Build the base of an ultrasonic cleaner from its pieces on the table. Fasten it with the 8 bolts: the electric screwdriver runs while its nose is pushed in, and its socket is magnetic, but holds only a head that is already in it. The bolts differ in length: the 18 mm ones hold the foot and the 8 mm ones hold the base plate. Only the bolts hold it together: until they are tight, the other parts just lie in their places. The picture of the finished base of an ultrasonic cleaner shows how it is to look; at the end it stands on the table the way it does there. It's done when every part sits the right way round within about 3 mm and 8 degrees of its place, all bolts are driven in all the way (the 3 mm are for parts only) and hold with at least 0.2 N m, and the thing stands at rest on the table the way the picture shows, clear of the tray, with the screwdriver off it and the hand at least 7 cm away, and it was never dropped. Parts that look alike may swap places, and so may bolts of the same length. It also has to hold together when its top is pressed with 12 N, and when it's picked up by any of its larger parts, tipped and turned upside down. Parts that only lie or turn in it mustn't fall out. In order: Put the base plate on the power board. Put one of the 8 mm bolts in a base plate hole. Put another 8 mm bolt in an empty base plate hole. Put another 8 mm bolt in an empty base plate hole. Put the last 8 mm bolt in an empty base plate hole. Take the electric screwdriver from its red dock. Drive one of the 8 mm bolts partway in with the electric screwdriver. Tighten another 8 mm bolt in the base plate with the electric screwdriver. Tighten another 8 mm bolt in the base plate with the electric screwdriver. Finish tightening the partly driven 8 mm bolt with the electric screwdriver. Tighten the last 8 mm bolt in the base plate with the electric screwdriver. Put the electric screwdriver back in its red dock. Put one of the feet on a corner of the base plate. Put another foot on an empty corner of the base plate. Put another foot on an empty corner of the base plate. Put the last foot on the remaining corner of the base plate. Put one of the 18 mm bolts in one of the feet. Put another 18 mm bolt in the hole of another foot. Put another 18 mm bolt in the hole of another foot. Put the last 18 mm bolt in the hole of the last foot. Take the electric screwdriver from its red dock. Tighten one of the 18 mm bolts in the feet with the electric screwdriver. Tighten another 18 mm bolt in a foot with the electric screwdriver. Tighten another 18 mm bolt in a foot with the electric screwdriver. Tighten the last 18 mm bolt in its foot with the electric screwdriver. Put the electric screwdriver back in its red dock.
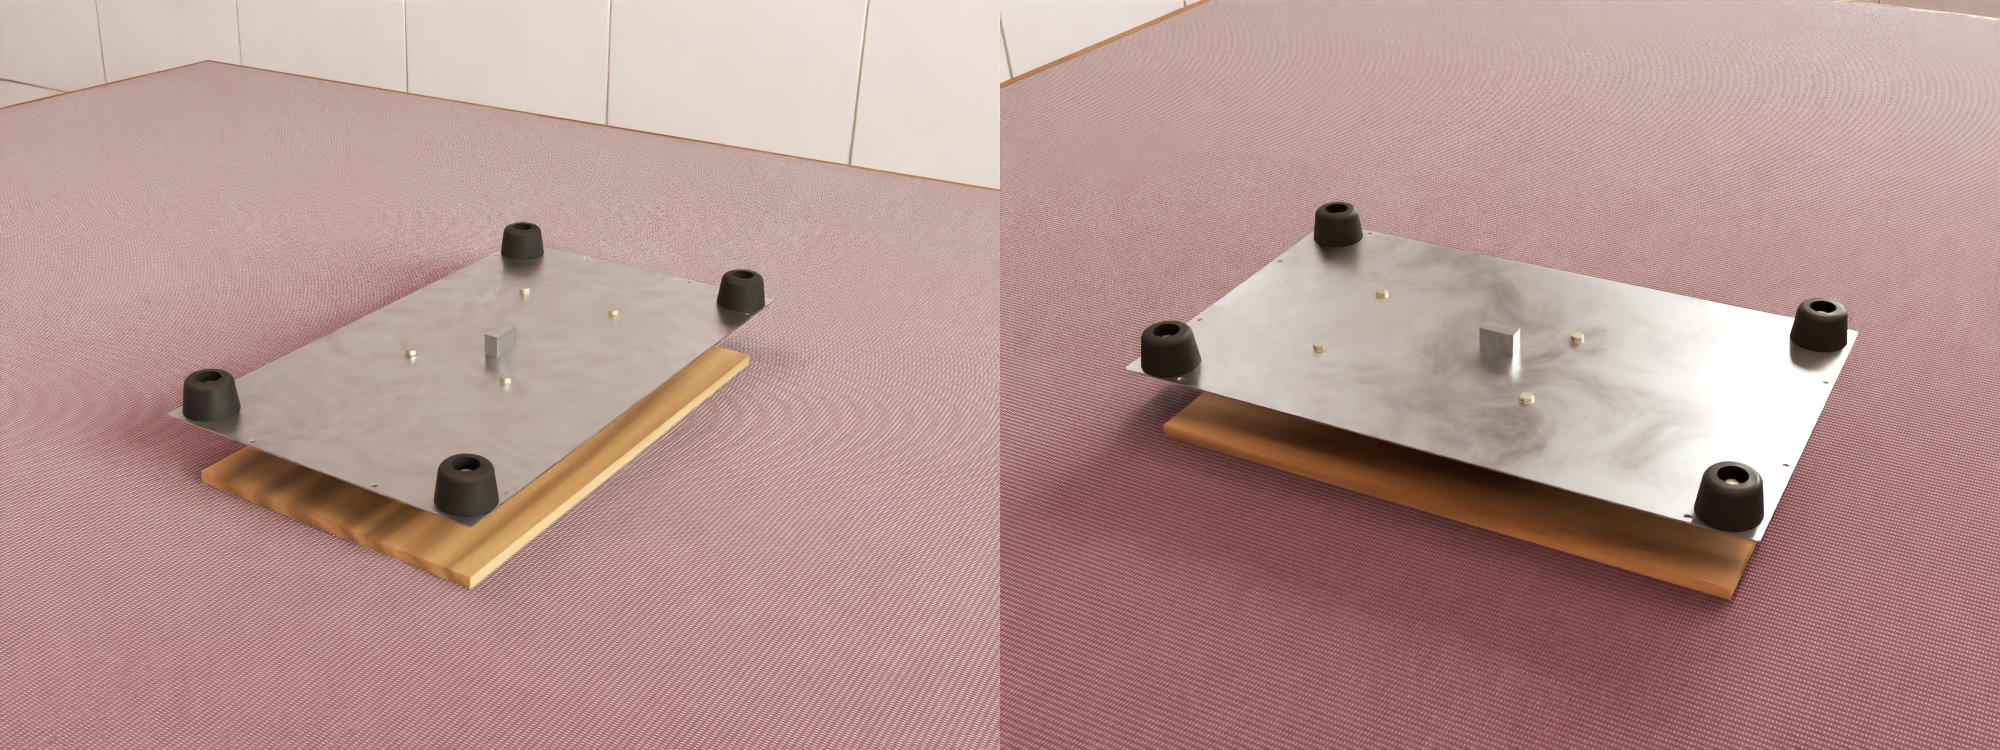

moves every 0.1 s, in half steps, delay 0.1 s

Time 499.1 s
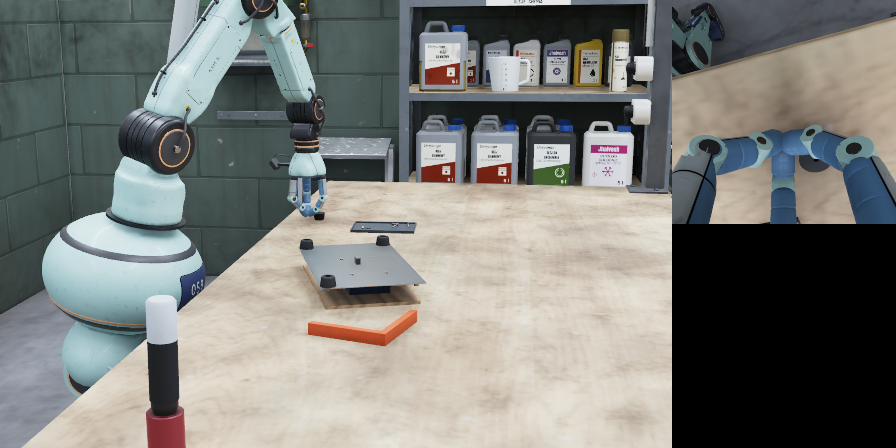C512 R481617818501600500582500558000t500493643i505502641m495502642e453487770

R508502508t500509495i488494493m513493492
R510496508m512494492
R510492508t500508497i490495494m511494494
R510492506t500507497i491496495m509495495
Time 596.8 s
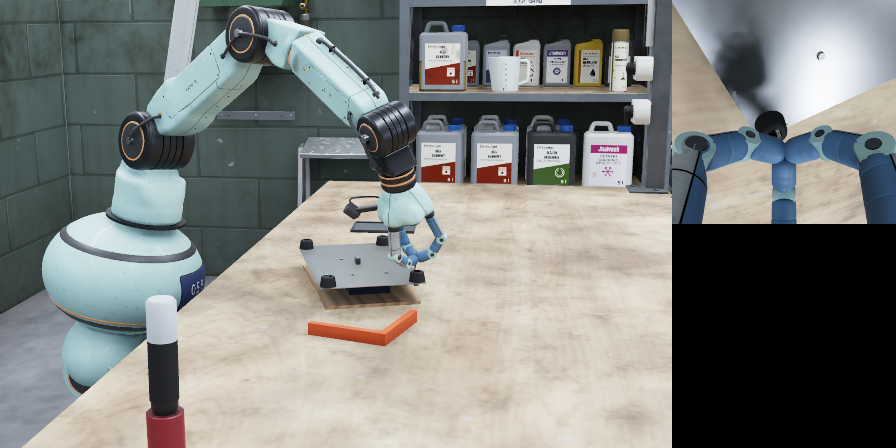C512 R533603646522594526560466572001t500493632i508505632m493505632e465508687

hold
Rm502498499
hold
R500502500
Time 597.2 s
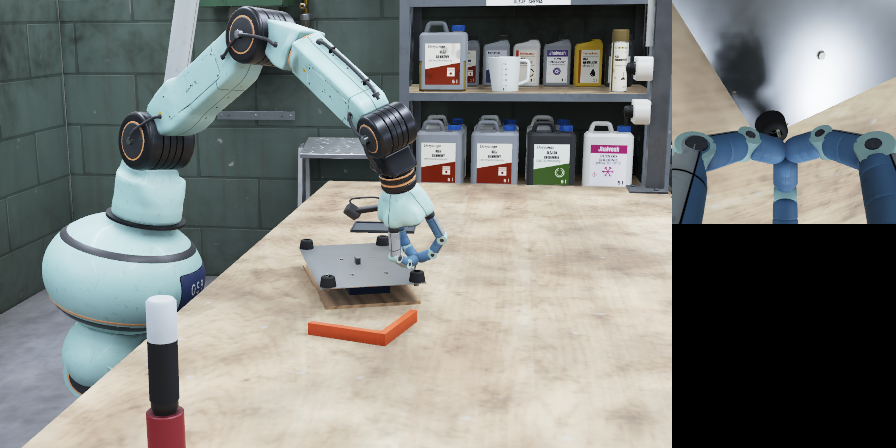C512 R533604646522594526560466572001t500493632i508505632m493505632e465509687

R500496500i498498499
R498492502
R498490502
Ri498500499
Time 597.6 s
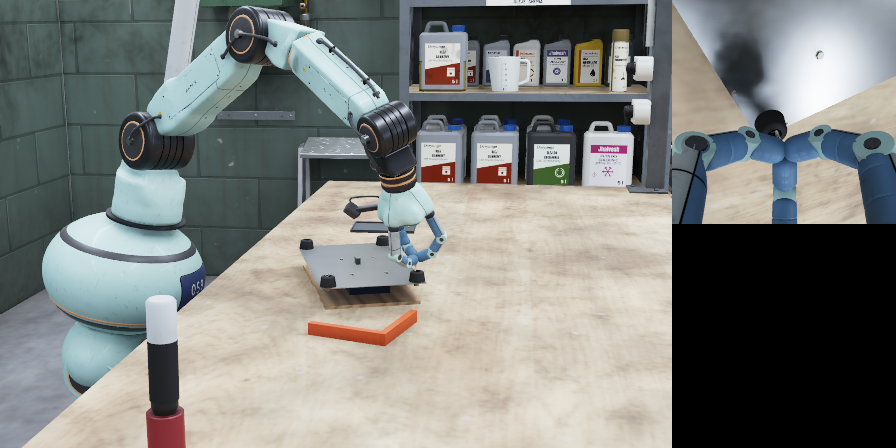C512 R533603646522594527560466572000t500492632i507504632m493504632e465508687

hold
hold
hold
Ri499499499
hold
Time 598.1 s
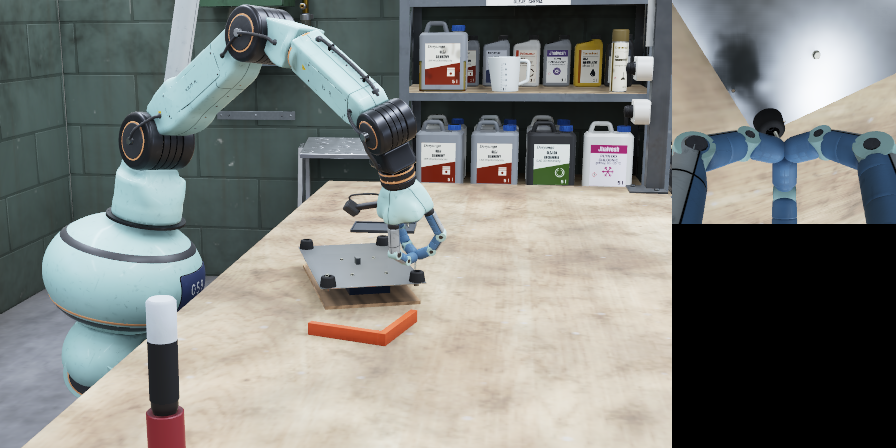C512 R533602646522594527561466572000t500492632i507504632m493504632e465508687

hold
hold
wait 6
R500502500
R500506498
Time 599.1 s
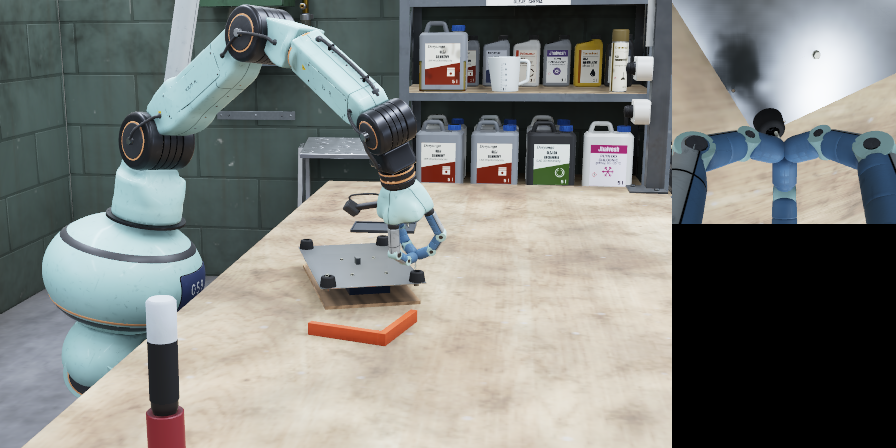C512 R533602646522594527560466572000t500492632i507504632m493504632e465508687

R502508498
R502510500
R502508500
R500504500
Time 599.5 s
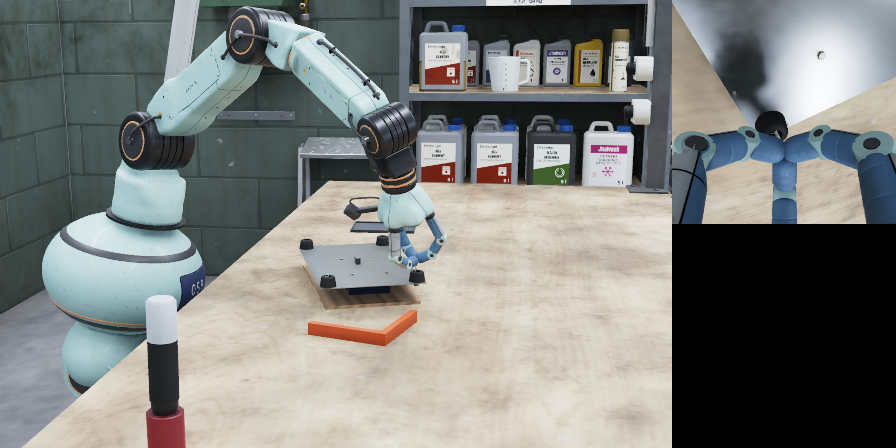C512 R533604646522594527560466572000t500492632i507504632m493504632e466509687

hold
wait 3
R502502500
R504504500
R504506500
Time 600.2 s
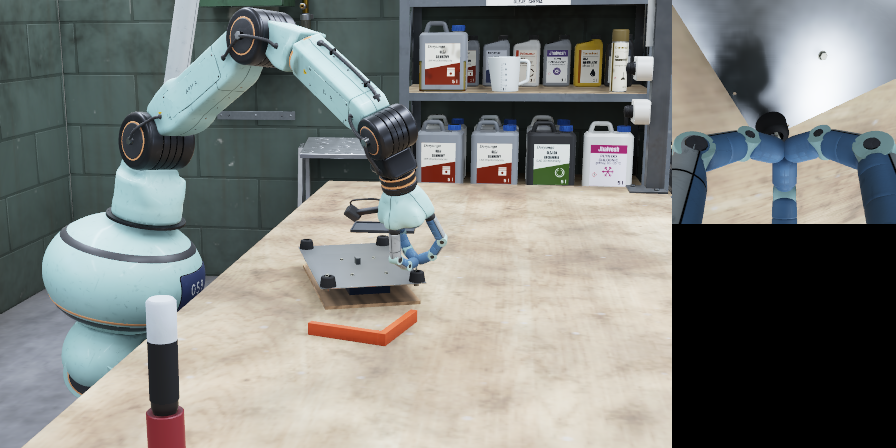C512 R533605646522594527560466572000t500492632i507504632m493504632e466509687

hold
hold
hold
hold
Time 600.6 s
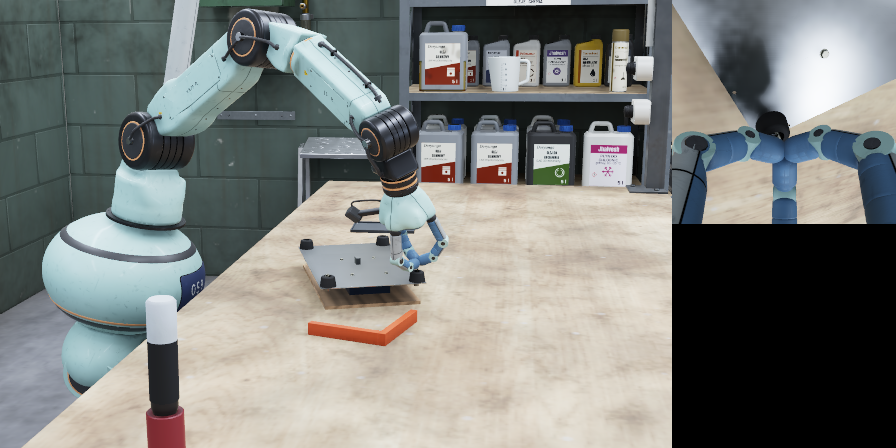C512 R533605646522594527560466572000t500492632i507504632m493504632e466510687

hold
R500500500
R500498500
R498496500
R498496500
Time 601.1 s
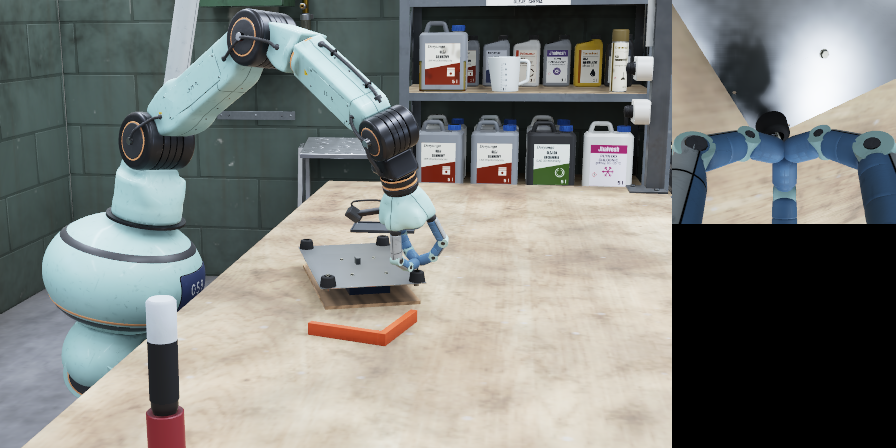C512 R533604646522594527560466572000t500492632i507504632m493504632e466509687

hold
hold
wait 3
R500504500
R500506500
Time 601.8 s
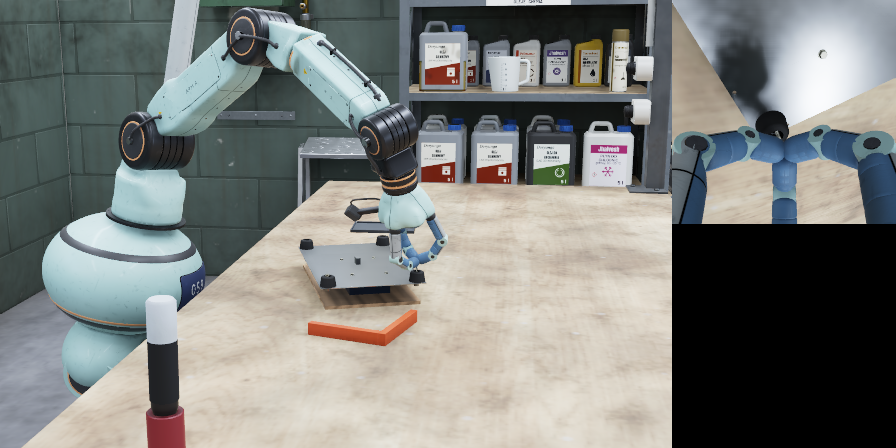C512 R533604646522594527560466572000t500492632i507504632m493504632e466509687

R502506500
hold
R500502500
hold
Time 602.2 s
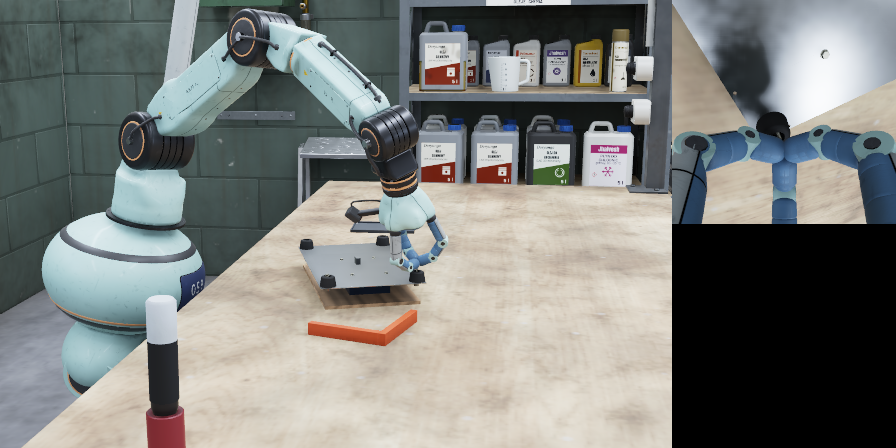C512 R533605646522594527560466572000t500492632i507504632m493504632e466510687

hold
hold
hold
R500498500
R500496500
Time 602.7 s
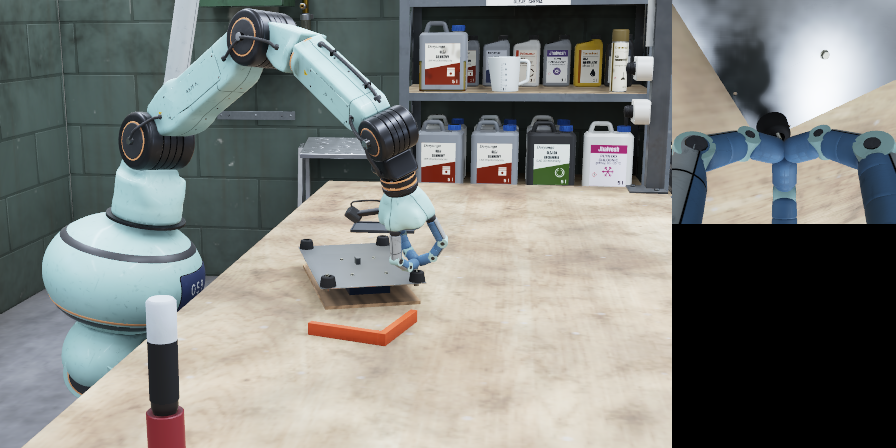C512 R533605646522594527560466572000t500492632i507504632m493504632e466509687

hold
hold
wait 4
R500504500
R500506500
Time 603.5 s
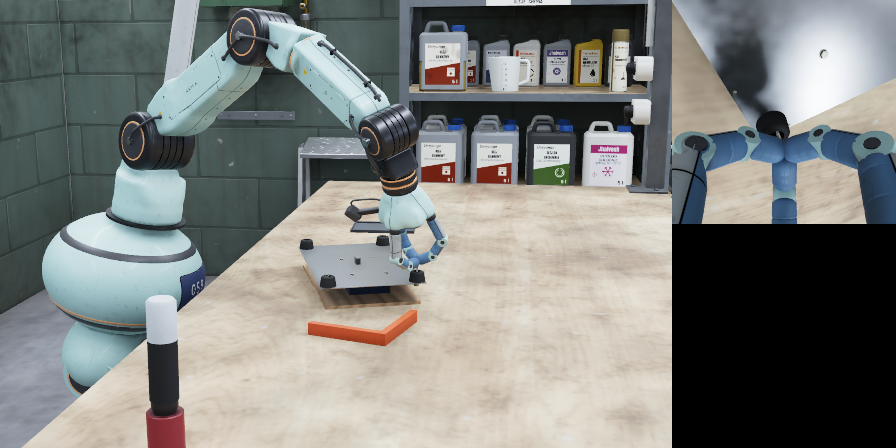C512 R533604646522594527560466572000t500492632i507504632m493504632e466509687

hold
hold
hold
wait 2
R500500500
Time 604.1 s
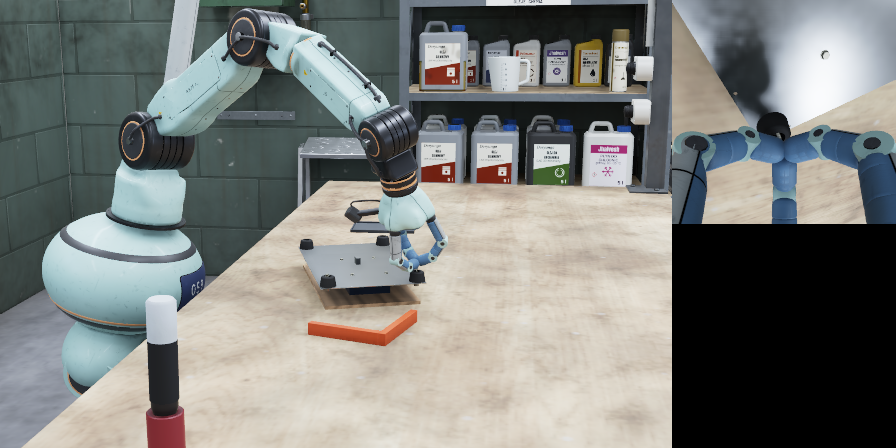C512 R533605646522594527560466572000t500492632i507504632m493504632e466510687

R500498500
R500494500
R500490500
R498490500
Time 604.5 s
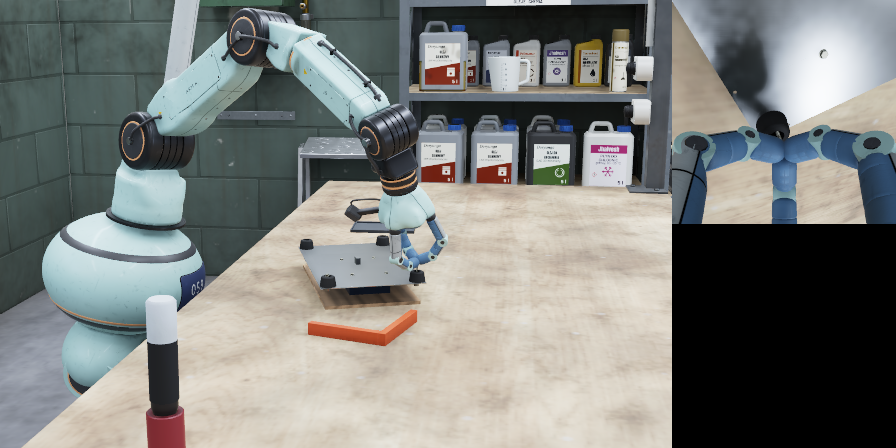C512 R533604646522594526560466572000t500492632i507504632m493504632e466509687

R498490500
R498492502
hold
hold
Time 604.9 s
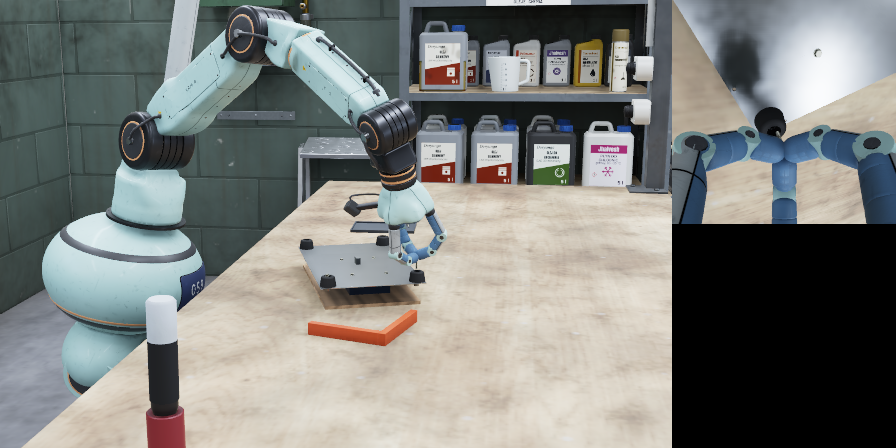C512 R533602646522594527560466572000t500492632i507504632m493504632e465508687

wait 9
R500502498
R500506498
R502510498
R502512500
R502508500
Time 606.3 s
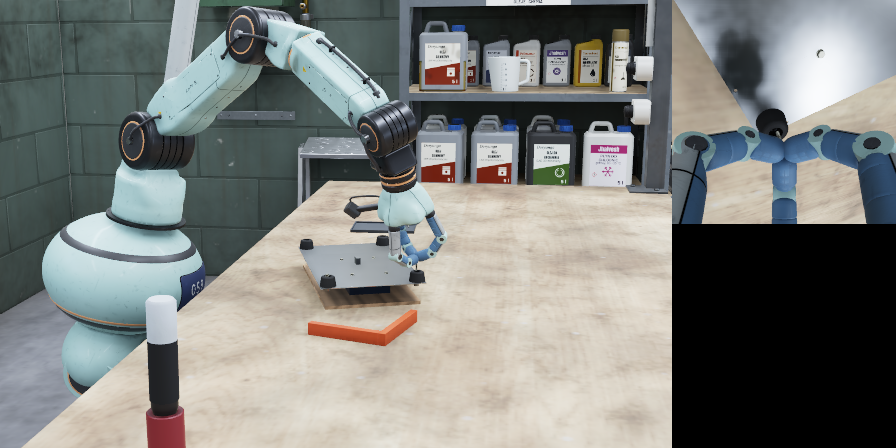C512 R533604646522594527560466572000t500492632i507504632m493504632e466509687

R500504500
hold
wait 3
R500502500
R500504500
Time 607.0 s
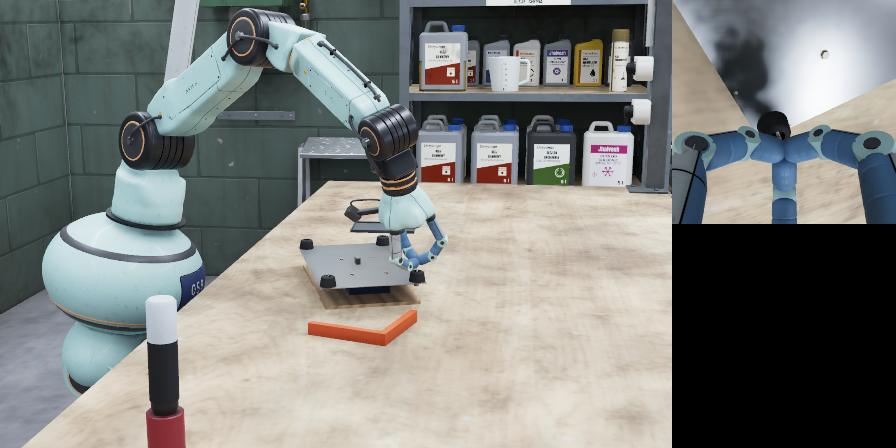C512 R533604646522594527560466572000t500492632i507504632m493504632e466509687

R500504500
Ri499500500
hold
hold
hold
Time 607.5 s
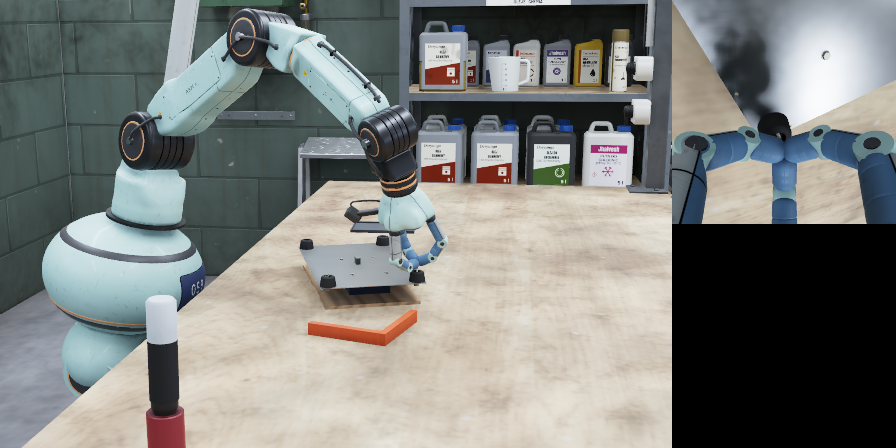C512 R533605646522594527560466572000t500492632i507504632m493504632e466510686

hold
hold
R502498498
R502496498
R502496498
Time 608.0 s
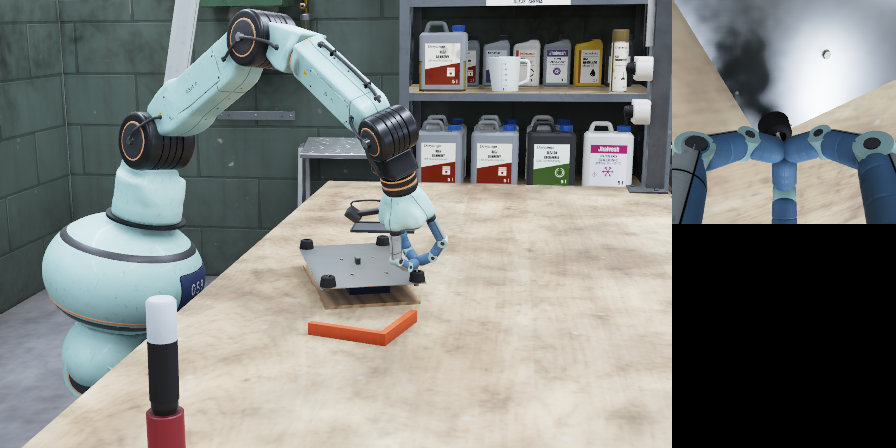C512 R533605645522594527561466572000t500492632i507504632m493504632e466510686

hold
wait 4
R500504500
R500506500
hold
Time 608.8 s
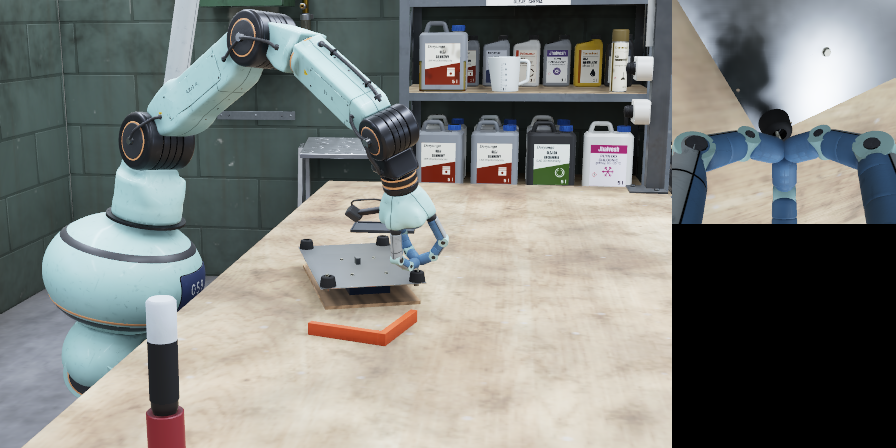C512 R533605645522594527560466572000t500492632i507504632m493504632e466510686

R500502500
hold
hold
hold
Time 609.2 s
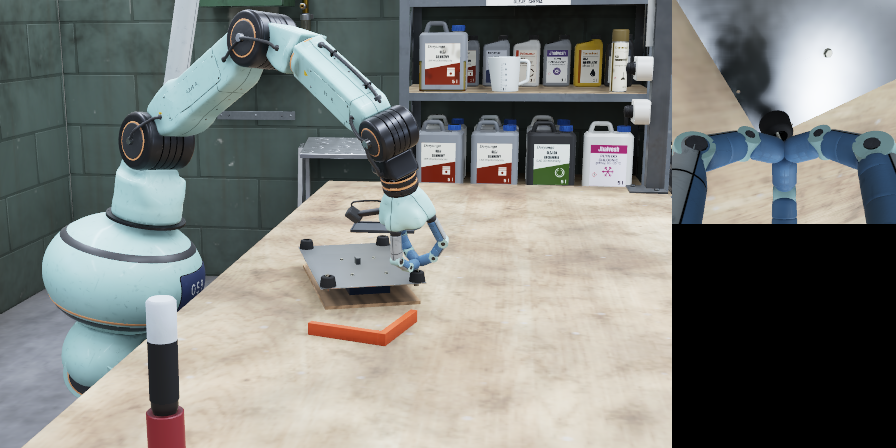C512 R533605645522594527560466572000t500492632i507504632m493504632e466510686

hold
R498500500
R498496500
hold
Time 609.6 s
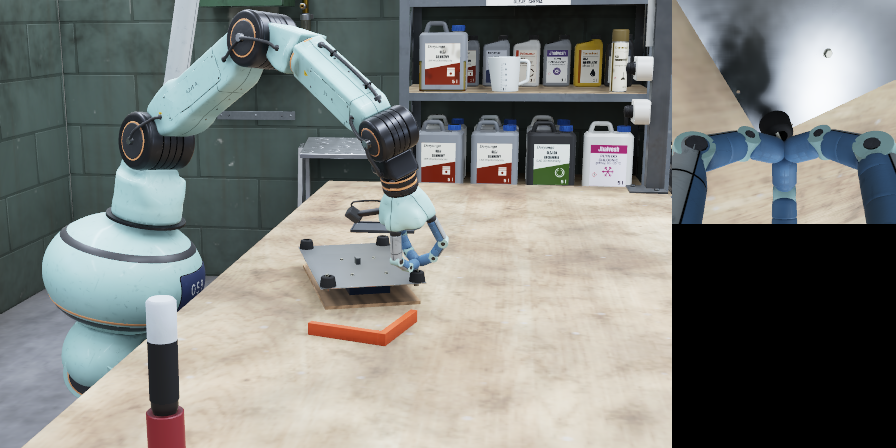C512 R533605645522594527560466572000t500492632i507504632m493504632e466510686

Ri498500499
hold
hold
hold
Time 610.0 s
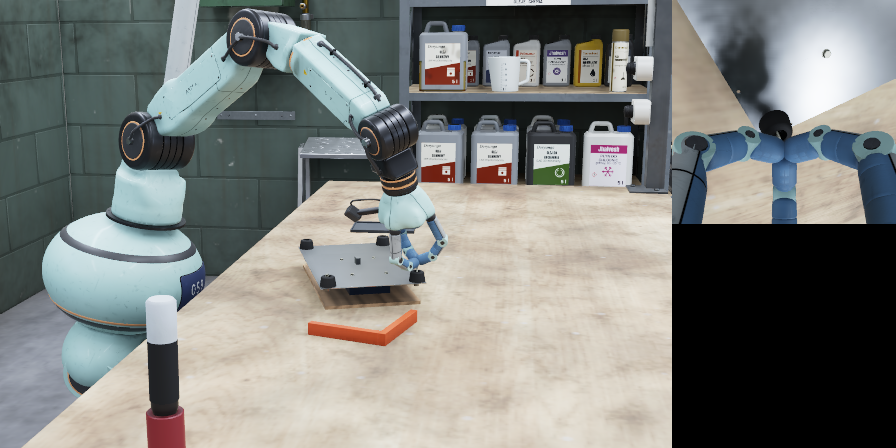C512 R533604645522594527560466572000t500492632i507504632m493504632e466510686

Ri499499499
R500502500
R498506500m501500500
hold
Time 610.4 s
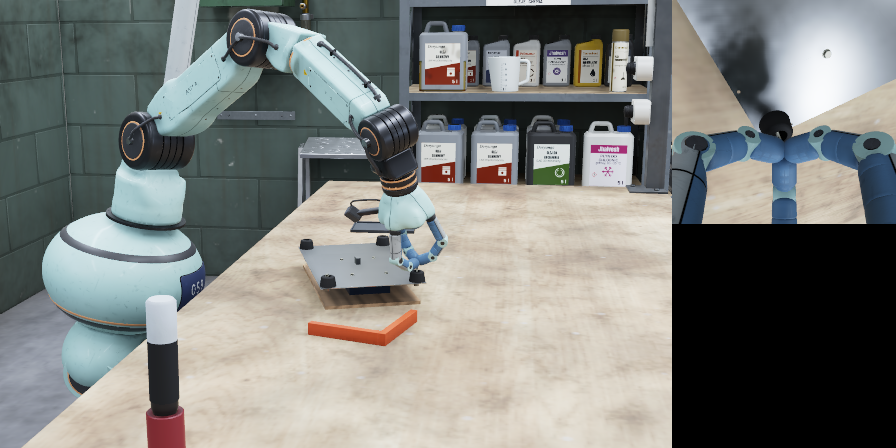C512 R533605645522594527560466572000t500492632i507504632m493504632e466510686

Rm501499499
hold
hold
hold
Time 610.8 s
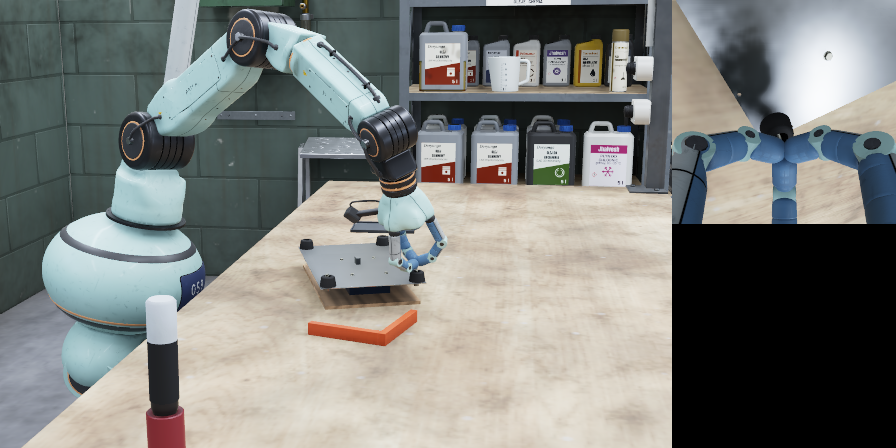C512 R533605645522594527560466572000t500492632i507504632m493504632e466510686

Rm501499500
R500500500
R500498500
R500494500
R500488502
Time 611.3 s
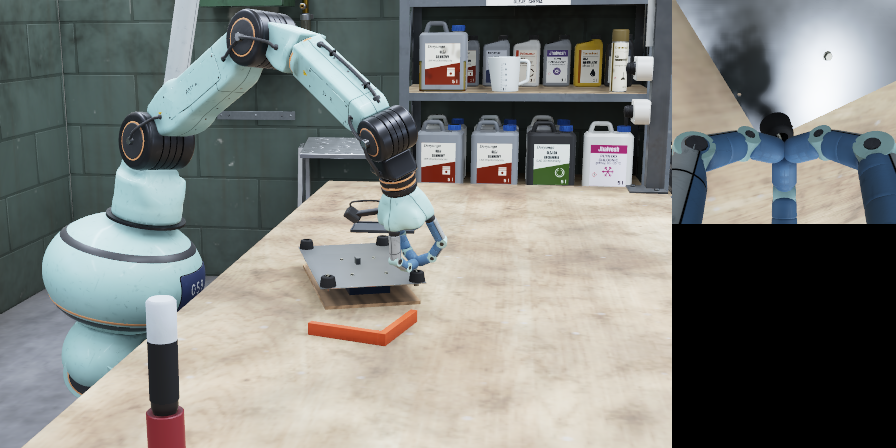C512 R533605645522594527560466572000t500492632i507504632m494504632e466509686

R498488502
R498490502
hold
R500498500
